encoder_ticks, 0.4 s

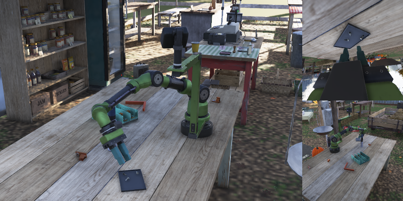R joints -54 62 10 50 0 94 42, 178 540 75, -58 18 -79, -31 -95 1, 28. Camera -346 1702 771, 32 -89 -33, -94 -34 1
1429,2755,2167,2618,2045,3113,2521,28

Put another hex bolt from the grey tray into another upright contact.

1434,2786,2171,2626,2065,3072,2513,28
